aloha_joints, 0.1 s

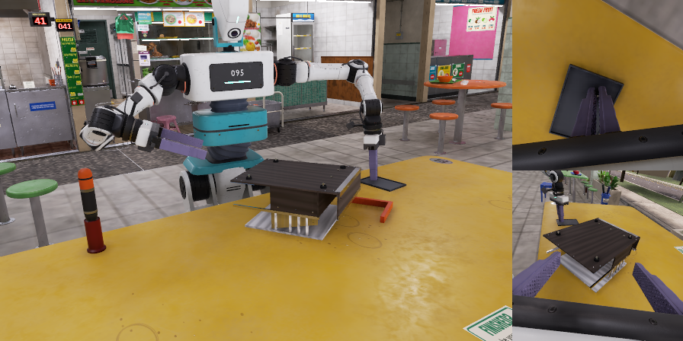R joints 26 55 -9 90 -58 81 -66, 487 -248 238, 20 91 -35, 98 -21 0, 128. L joints 82 83 -105 110 -103 68 -108, 371 444 17, 5 5 -100, -68 74 0, 6. Torso joints 333. Base. Camera 1559 -531 500, -88 37 -29, 39 92 -4
[1.437, 1.456, -1.835, 1.918, -1.798, 1.184, -1.878, 0.05, 0.457, 0.967, -0.164, 1.576, -1.016, 1.409, -1.155, 1.00, 0.333, 0.000, 0.000, 0.000]

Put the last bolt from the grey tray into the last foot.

[1.428, 1.451, -1.839, 1.908, -1.800, 1.170, -1.881, 0.01, 0.460, 0.966, -0.167, 1.575, -1.017, 1.409, -1.154, 1.00, 0.333, 0.000, 0.000, 0.000]
